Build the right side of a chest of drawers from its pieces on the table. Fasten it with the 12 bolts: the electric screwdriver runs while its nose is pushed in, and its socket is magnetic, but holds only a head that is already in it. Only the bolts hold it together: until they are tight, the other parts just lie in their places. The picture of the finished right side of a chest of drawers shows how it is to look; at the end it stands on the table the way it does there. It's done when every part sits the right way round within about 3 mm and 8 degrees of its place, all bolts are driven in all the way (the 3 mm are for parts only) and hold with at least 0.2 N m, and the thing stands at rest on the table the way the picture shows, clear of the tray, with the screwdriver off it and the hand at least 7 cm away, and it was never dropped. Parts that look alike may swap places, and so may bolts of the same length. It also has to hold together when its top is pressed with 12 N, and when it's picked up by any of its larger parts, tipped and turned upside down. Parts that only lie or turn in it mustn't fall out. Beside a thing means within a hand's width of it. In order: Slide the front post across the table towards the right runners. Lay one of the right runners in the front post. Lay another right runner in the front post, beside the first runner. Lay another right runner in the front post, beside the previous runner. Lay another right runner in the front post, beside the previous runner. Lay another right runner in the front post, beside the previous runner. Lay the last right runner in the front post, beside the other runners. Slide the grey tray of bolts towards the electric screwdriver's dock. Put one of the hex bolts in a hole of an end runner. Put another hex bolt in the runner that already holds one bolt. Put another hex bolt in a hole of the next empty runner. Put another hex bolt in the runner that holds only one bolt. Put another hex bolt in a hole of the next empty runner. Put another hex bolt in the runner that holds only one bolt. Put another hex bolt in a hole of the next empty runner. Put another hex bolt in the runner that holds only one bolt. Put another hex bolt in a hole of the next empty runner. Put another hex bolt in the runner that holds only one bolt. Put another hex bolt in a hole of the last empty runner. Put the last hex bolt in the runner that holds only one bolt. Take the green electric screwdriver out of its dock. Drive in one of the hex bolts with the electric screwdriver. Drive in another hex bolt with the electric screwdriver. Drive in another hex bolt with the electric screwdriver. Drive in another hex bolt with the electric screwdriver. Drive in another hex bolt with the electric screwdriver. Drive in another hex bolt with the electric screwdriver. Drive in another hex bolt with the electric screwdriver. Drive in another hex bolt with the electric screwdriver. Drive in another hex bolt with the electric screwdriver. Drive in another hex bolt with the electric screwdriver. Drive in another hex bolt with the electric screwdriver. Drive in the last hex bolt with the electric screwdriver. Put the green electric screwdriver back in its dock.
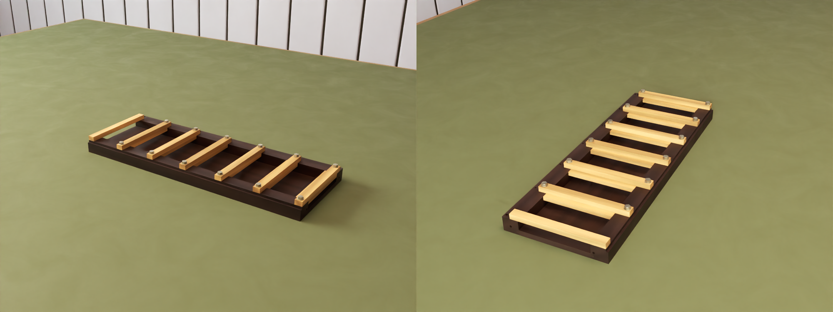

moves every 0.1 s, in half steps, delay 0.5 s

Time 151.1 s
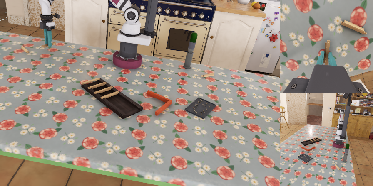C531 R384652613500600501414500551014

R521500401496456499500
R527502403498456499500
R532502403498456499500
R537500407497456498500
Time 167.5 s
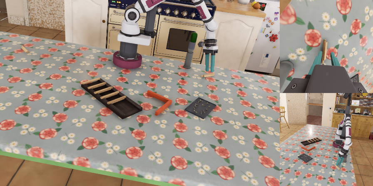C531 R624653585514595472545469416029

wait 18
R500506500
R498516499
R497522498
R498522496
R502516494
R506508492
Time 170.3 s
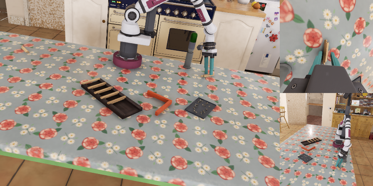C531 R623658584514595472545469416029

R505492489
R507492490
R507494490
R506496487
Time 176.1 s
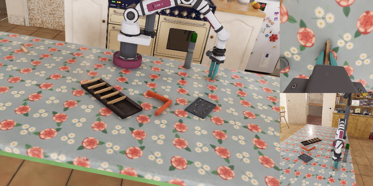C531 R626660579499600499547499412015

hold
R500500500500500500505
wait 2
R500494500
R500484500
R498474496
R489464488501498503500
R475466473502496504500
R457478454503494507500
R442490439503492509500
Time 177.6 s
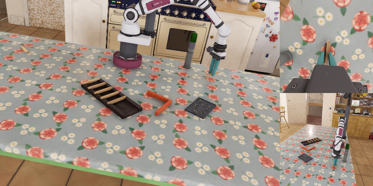C531 R622652575498600500549501413014

R424500434505496506500
R425498432507496504500
R428498432505496503500
R429498430505498503500
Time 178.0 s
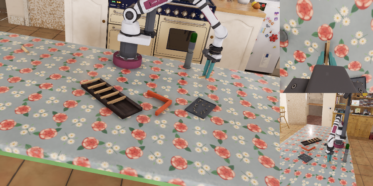C531 R608651560493600504553507416014

R428498432504498501500
R425500437503498499500
R421498439503500499500
R420498441504500498500
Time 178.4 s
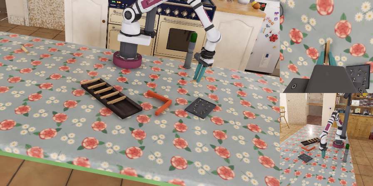C531 R591651545490599508556513418014

R420498443
R421498442501498498500
R418498439501498496500
R416500438499500494500
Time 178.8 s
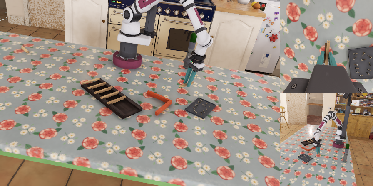C531 R575651530490599512557515419014

R415500440498498496500
R414500442498498496500
R416502445495498497500
R415500447493496496500
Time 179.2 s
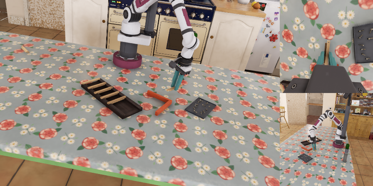C531 R558650518493599515558516420014

R414498449493496496500
R414496449492496497500
R414498449489494498500
R416500450489492498500
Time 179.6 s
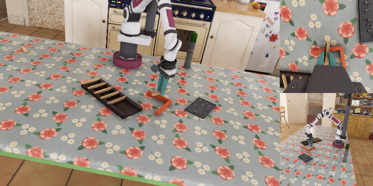C531 R539650505498599514559513420014

R419500455491492499500
R431506463491494499500
R456518475
R477524487496498502500
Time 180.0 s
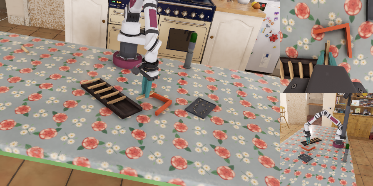C531 R521649494502600509562506422014

R489522495
R495514497
hold
hold
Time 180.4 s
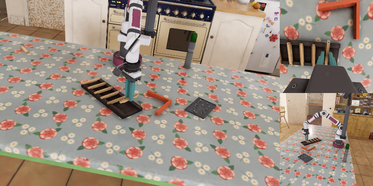C531 R505650485504600504566500425014

hold
hold
hold
hold
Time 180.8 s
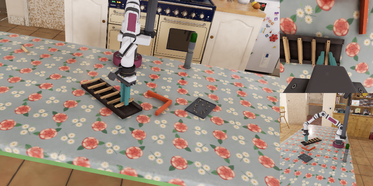C531 R503654484503600503567500426014

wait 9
R500502500
R503506499501500498500
R503508499
R499506497
R498504499
R497504498
hold
R498502499496500502500
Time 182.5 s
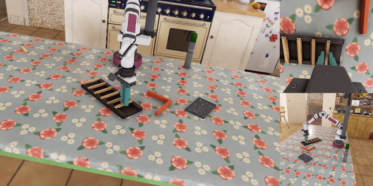C531 R503655484503600503567500426014

R498504499495500504500
R498504499497500505500
R498504499497500505500
R500504500
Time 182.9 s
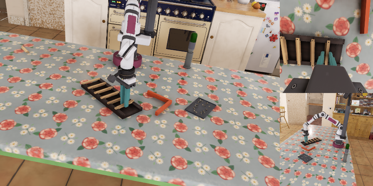C531 R503656483503600503567500426014

hold
R500502500
hold
hold
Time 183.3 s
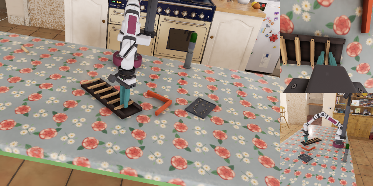C531 R502657483500600500567500426014

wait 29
R500502500500500500515
R500502500500500500510
hold
hold
hold
R500490500
R497478501
R488470507500504500500
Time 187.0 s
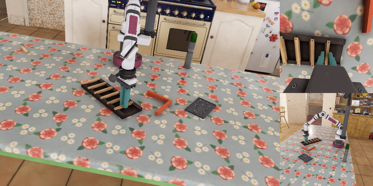C531 R502657483500600499567500426024

R474468514503508499500
R448476523504512498500
R424490533504518498504
R413498543507524497500
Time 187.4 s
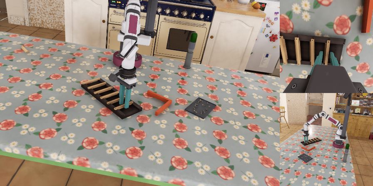C531 R502655483500600499567499426024

R411500546507526497500
R411500546504526498500
R413498547504526498500
R413500550504526498500
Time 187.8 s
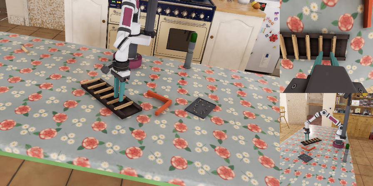C531 R491650488501600501559500419028

R415502551503526499503
R414500553503526499500
R414498553501528498500
R415498554500528500500
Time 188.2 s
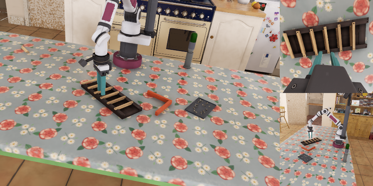C531 R472649498505600503542501409028

R417498555500528500503
R419500559500528500503
R420502561499528502504
R420504561498528503500
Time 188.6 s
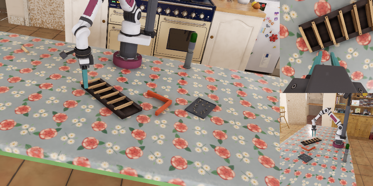C531 R453649509508600502523500403028

R421502563498528503500
R423500564498526503497
R422500568498526503500
R424500569498526503500
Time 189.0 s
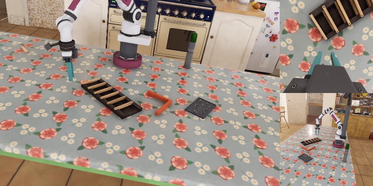C531 R435649522509600499502499400031

R426498570497526505500
R427498569496526507500
R427498569497524508500
R426500570497524508500
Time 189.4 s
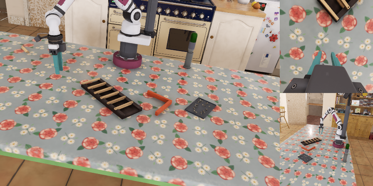C531 R418649536507600494481496402029

R427502571497524508500
R430502571497522508500
R431502574498522511500
R432502575498522511500
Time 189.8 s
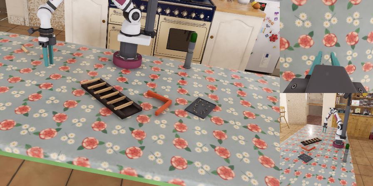C531 R401649551503599490463491408029

R431502577498522511500
R433502578498520511500
R433500578498518513500
R436500580500518514500
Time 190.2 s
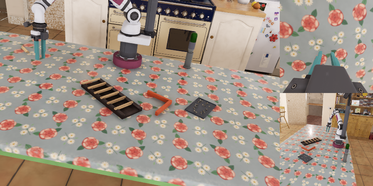C531 R386649567495599487448486416029

R441502583500520514500
R442502586498518513500
R445504588500516514500
R452508578501516513500
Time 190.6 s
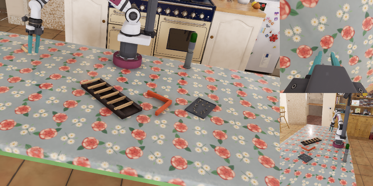C531 R371649583486598485437480425029

R460512562502514511500
R473514540502508508500
R486516517
R494510505
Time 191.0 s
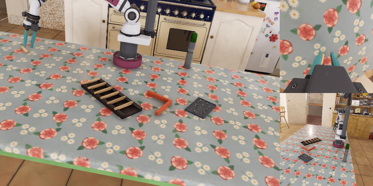C531 R359649602475596486430473434029

hold
hold
hold
hold
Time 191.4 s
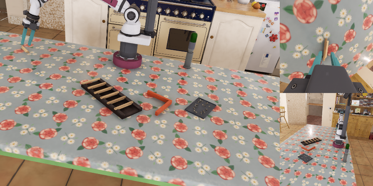C531 R353652611470595488427469438029

hold
hold
hold
hold
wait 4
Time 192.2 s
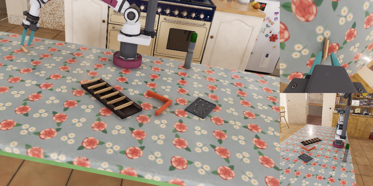C531 R352652611469595489428469438029

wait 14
R500502500
R496506495499502502500
R493512493
R495520494
R495522497
R495518497
R493510496
R492504494
R491498492
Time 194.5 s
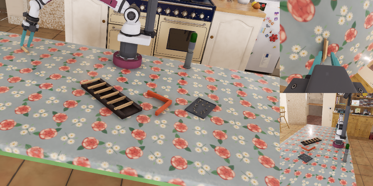C531 R352655610469594488427468439029

R491496492
R490494493
R490492493
R491492492
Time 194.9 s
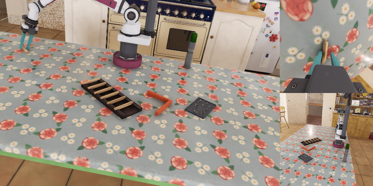C531 R350658609469594489427469439029

R491494492
R490494493
R490496493
R490496493
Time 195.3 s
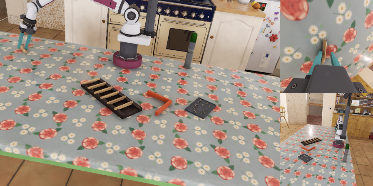C531 R348656608469594489427468439029

R490496490
R490496490
R490494493
R493492496503502499500
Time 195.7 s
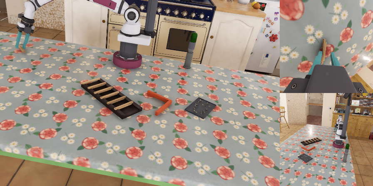C531 R346655606469594489427468439029

R501494498511502498500
R508498503522502496500
R510500507529504493500
R510502507531504494500
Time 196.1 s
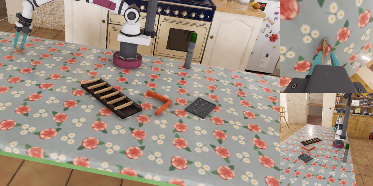C531 R344654604469594489427468439029

R510502507529504493500
R510502507526502494500
R507502504517502497500
hold
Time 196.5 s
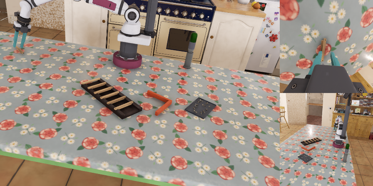C531 R345653605472596503425480437029

hold
hold
hold
hold
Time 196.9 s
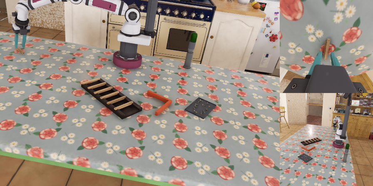C531 R347654606475595520423494436029

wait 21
R500502500500500500503
R499510497500502500500
R499516497500504500496
R498520499
R498518499500502500496
R500514500
R500508500
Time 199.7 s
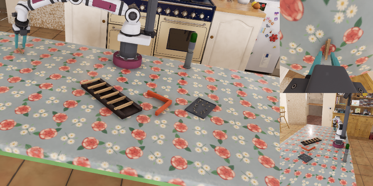C531 R347655606476595521423494437030

R500504500500500500497
hold
R500500500500500500496
R500500500500500500496
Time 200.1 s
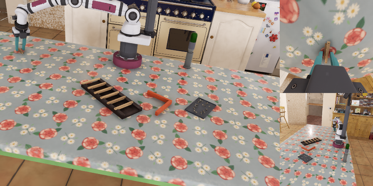C531 R347659606476595521422494438028

hold
R499500502500500500496
hold
R500500500500500500496
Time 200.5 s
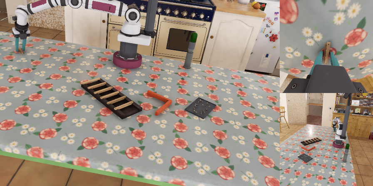C531 R347659605476595521422494438024

hold
R500500500500500500496
hold
R500500500500500500496
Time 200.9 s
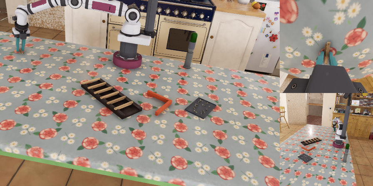C531 R347659606476595521422494438017

hold
hold
R500500500500500500505
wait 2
R500498500
R502488501
R504476498
R510466490501498498500
R521464476502496494500
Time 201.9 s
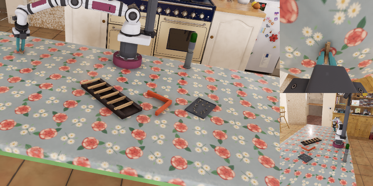C531 R347659606476595521422494438014

R540476455501492488500
R558488440501488484500
R565494433501484484500
R568498428501484484500
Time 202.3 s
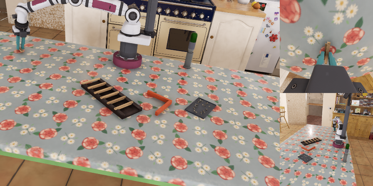C531 R348654605476595522422494438014

R571500427503484485500
R574498427503482485500
R574498427502482487500
R574500427502482487500
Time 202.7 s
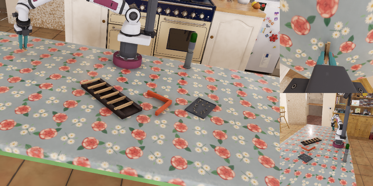C531 R359651593482596521428502431014

R573500429503480488500
R572498430502480489500
R573500431501480491500
R575500432501478491500
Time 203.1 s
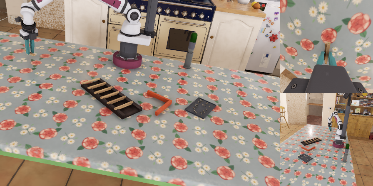C531 R374650577488597522438510422014

R574500434503478492500
R575500435503476492500
R575498435502476494500
R574500434502476494500
